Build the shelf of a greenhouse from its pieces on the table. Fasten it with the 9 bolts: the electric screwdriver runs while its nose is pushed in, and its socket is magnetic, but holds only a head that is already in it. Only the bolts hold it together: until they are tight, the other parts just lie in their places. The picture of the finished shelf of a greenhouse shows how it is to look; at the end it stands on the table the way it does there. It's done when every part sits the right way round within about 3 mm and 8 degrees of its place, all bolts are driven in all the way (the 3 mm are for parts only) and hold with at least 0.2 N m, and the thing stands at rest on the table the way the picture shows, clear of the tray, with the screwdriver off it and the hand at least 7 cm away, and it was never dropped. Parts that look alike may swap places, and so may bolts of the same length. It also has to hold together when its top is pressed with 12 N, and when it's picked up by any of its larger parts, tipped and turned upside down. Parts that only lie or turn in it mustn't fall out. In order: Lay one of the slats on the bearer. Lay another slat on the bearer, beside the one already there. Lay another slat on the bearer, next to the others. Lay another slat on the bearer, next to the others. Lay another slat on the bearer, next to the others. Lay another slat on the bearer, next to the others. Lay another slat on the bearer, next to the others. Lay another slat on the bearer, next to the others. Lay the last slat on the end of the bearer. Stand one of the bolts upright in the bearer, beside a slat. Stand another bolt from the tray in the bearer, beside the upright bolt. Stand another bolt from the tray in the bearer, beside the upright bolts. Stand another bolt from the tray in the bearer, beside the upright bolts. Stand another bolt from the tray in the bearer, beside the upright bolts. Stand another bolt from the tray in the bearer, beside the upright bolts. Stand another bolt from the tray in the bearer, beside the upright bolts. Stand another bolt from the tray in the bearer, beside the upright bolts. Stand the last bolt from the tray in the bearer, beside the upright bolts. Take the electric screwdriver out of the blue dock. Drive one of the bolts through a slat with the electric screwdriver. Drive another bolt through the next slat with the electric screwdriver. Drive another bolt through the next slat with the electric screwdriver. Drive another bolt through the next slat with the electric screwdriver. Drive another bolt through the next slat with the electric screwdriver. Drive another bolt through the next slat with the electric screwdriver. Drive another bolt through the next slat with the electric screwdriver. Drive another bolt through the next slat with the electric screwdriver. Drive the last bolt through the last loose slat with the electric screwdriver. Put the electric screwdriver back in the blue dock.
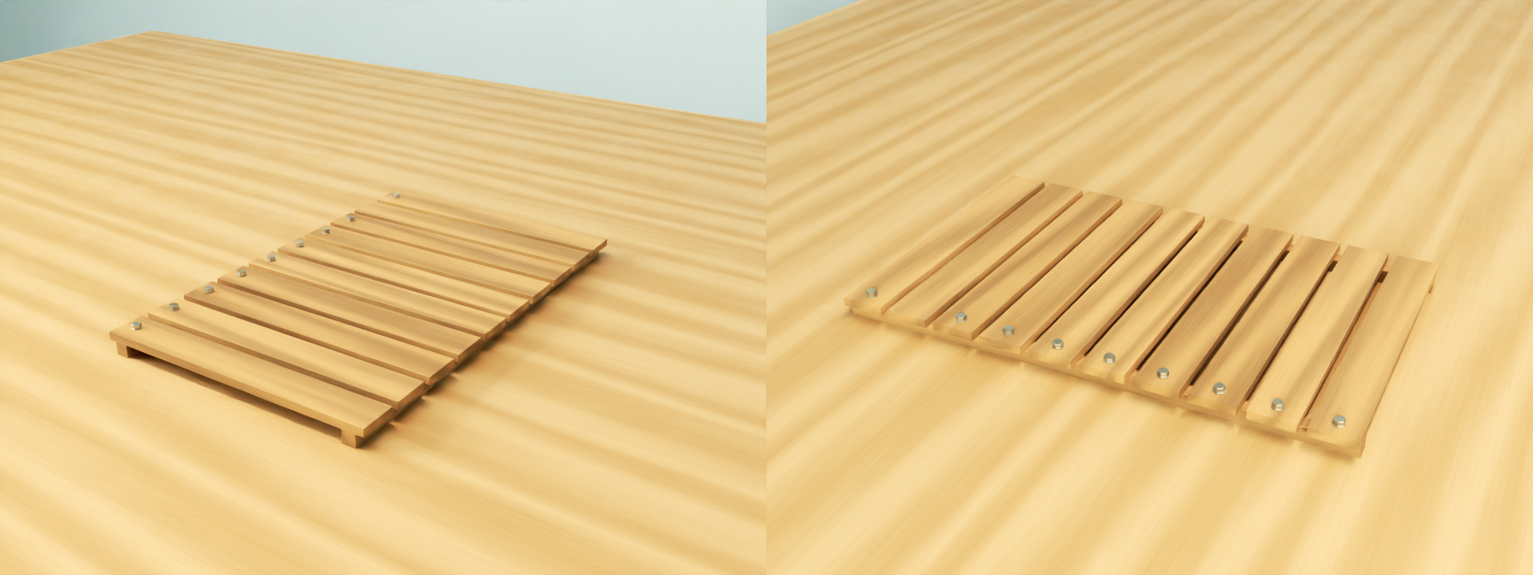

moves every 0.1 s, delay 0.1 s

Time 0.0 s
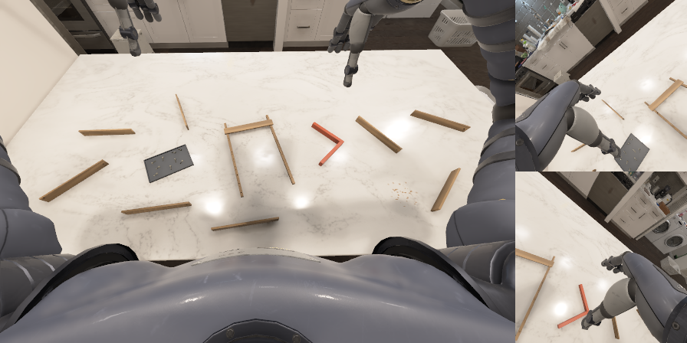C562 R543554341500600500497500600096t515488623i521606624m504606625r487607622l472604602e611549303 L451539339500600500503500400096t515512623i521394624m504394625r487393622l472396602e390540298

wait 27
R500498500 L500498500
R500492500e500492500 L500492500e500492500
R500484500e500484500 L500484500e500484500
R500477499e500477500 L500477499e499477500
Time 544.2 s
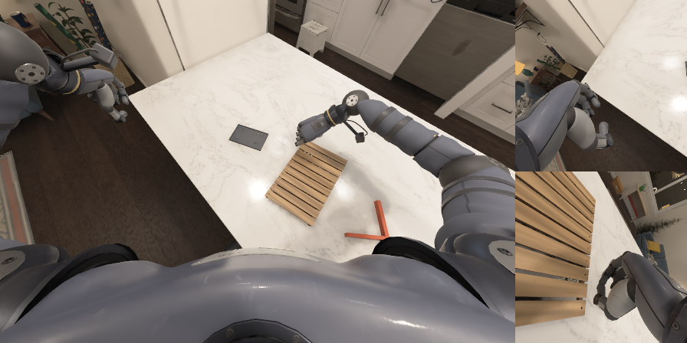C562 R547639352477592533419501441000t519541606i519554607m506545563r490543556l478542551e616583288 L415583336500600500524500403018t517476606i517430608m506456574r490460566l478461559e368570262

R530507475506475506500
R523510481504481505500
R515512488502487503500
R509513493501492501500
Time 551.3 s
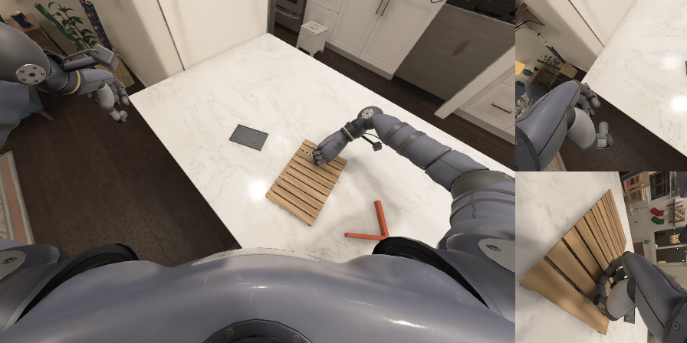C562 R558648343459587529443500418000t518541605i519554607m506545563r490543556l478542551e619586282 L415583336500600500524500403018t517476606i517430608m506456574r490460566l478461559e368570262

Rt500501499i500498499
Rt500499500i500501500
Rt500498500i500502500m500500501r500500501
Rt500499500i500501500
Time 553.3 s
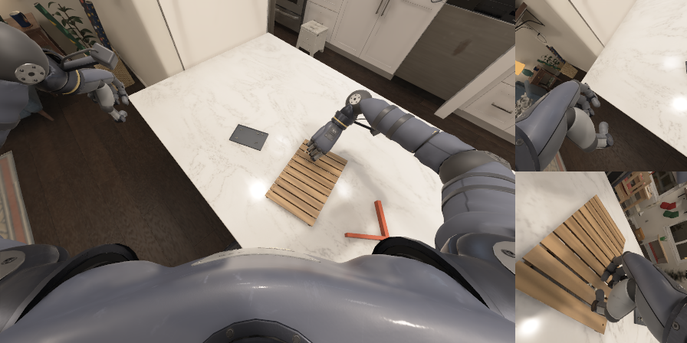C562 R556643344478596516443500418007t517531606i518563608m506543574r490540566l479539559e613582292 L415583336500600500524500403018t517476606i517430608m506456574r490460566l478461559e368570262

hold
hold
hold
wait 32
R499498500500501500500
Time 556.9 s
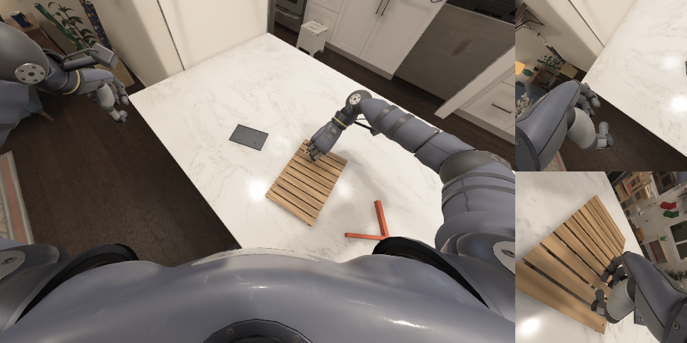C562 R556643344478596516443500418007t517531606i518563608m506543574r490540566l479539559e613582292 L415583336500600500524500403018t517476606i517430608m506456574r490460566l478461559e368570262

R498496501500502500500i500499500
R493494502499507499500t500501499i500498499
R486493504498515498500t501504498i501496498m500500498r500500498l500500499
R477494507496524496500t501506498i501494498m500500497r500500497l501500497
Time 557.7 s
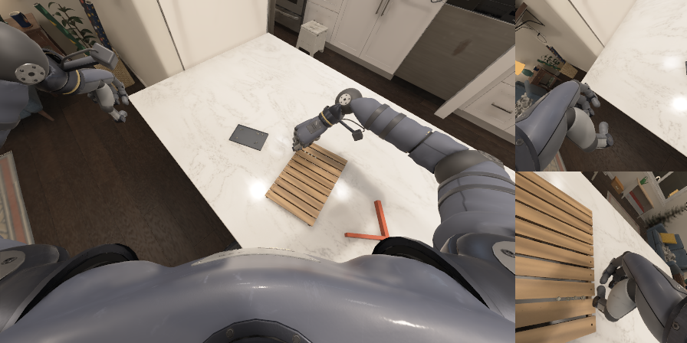C562 R539640350496599512405500469000t518537604i519557606m507543571r490540563l479539556e611584294 L415583336500600500524500403018t517476606i517430608m506456574r490460566l478461559e368570262

R460499516491544499500r500501503
R459499516491544501500m500501502r500500502l500500502
R458501516491545502500e479515509
R458501516492546504500e472529504
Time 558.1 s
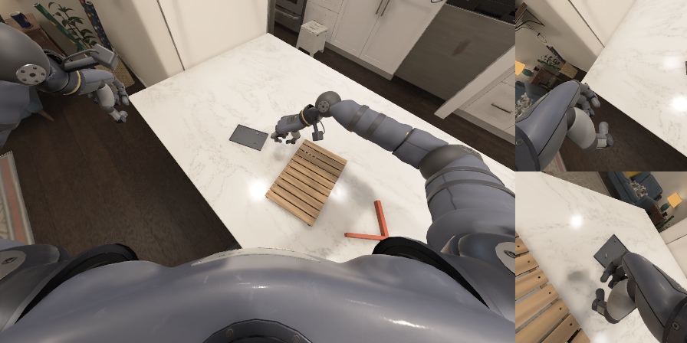C562 R524640356501600501403500525005t517533606i518561608m507543573r490540566l479539559e606584298 L415583336500600500524500403018t517476606i517430608m506456574r490460566l478461559e368570261

R459500516493545505500
R464502515494542505500
R470506513496537505500
R478510510497528505500
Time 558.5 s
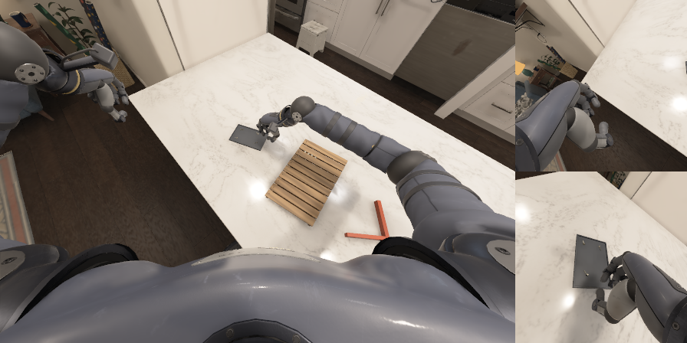C562 R506641362489599492441500581005t517533606i518561608m507544574r490540566l479539560e591596300 L415583336500600500524500403018t517476606i517430608m506456574r490460566l478461559e369570262

R485513506498519503500
R492513503500511502500
R497510501
R500506500500501500500
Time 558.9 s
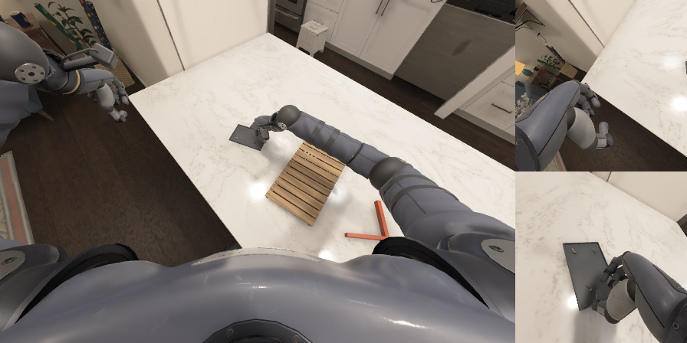C562 R501645364484598493457500590005t517533606i518561608m507544574r490540566l479539560e586601299 L415583336500600500524500403018t517476606i517430608m506456574r490460566l478461559e369570262

hold
hold
hold
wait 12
R499500499500501500500
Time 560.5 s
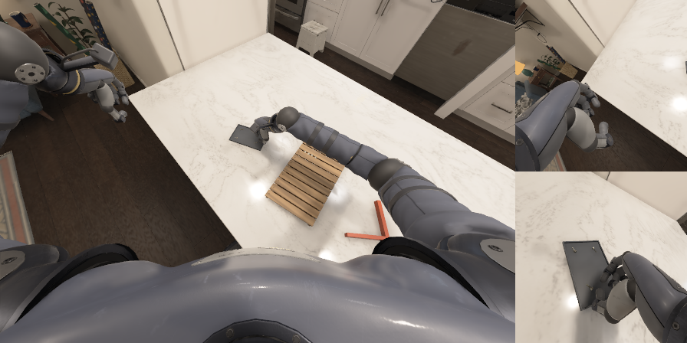C562 R501646364484598492458500591005t517533606i518561608m507544574r490540566l479539560e585601299 L415583336500600500524500403018t517476606i517430608m506456574r490460566l478461559e368570262

R495504497500503500500
R492508494500504500500
R492510494500504500500
R493511495500504500500
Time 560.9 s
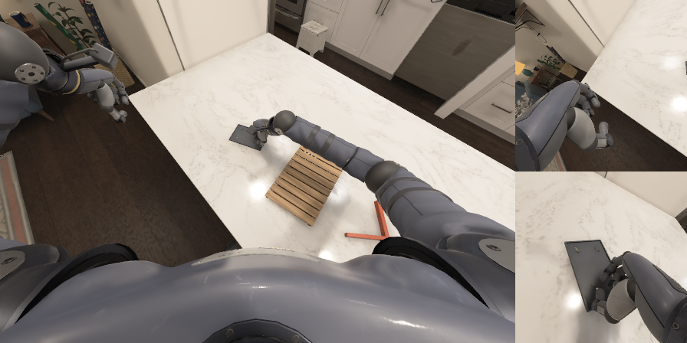C562 R499648363484598493462500592005t517533606i518561608m507544574r490540566l479539560e584603298 L415583336500600500524500403018t517476606i517430608m506456574r490460566l478461559e368570262

R496510497
R499507499
hold
hold
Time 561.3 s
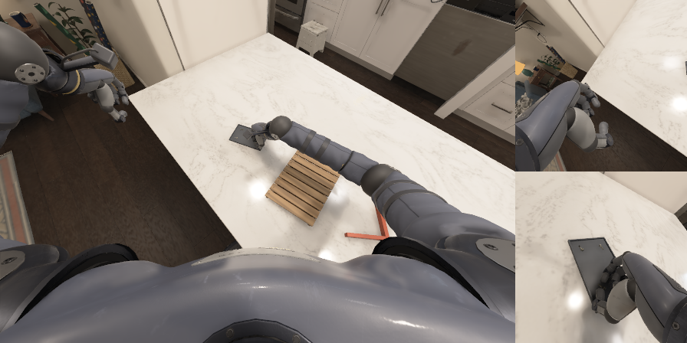C562 R498651362484598494464500593005t517533606i518561608m507544574r490540566l479539560e582605297 L415583336500600500524500403018t517476606i517430608m506456574r490460566l478461559e368570262

hold
Rt500500501
Rt500502501i500498501
Rt500502500i500498500
Rt501504498i501496498m500500498r500500498l500500498
Rt501506497i501494497m500500497r500500497l500500497
Rm500500497r500500497
R500502499m500500497r500500497l501500497
Rt500502500i500498500m500500497r500500497
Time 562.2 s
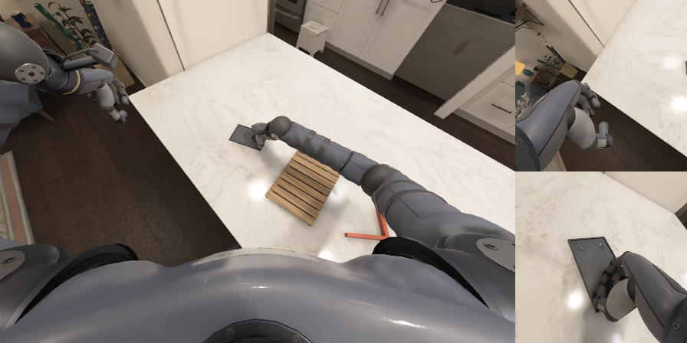C562 R498652362484598493464500593000t518539604i519555605m507544571r490540563l479539557e582605297 L415583336500600500524500403018t517476606i517430608m506456574r490460566l478461559e368570262

R500499500t500502500m500500497r500500497l501501498
Rt500503500i500498500m500500497r500500497l500500498
Ri500497499m500500497l500500498
Rt500504499m500500497r500501497l500500498
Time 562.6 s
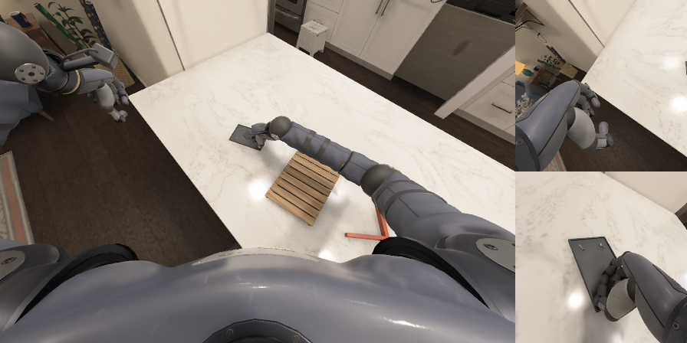C562 R498652362484598493464500593000t518540604i519554606m507544568r490540560l480540554e582605297 L415583336500600500524500403018t517476606i517430608m506456574r490460566l478461559e368570262

Ri501496499m500500497l500501498
R500501500
R501502500t500504498i501495498m500501498r499501499
Rt500505498l500501499
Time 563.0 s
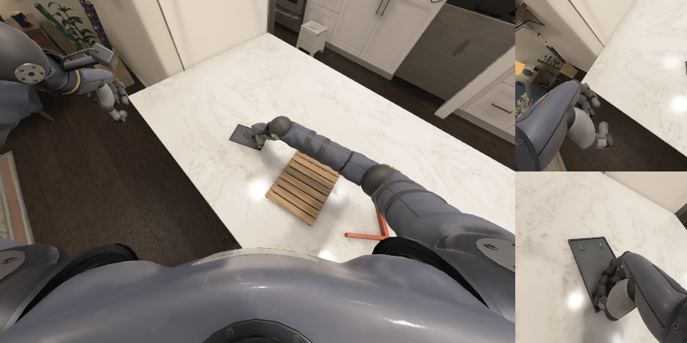C562 R498652362484598494464500593000t518541605i519554607m507544564r490541557l479540552e582605297 L415583336500600500524500403018t517476606i517430608m506456574r490460566l478461559e368570262

Rr500501499
Rr500501499
Rr500502499l500501500
hold
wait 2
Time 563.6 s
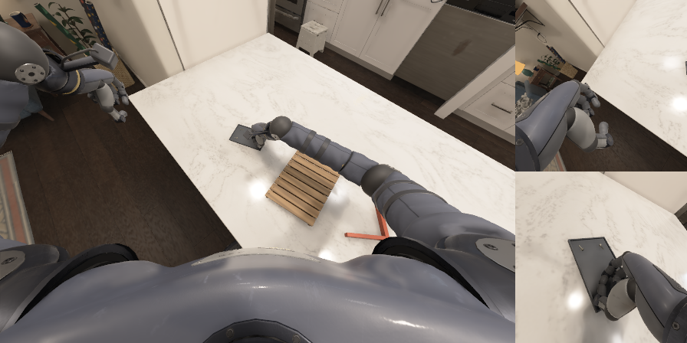C562 R498652362484598494464500593000t518541605i519554607m507545563r490543556l478542551e582605297 L415583336500600500524500403018t517476606i517430608m506456574r490460566l478461559e369570262

R501502500
R501499500
R501496500
R500493500t501505497
R500491500
R500487500
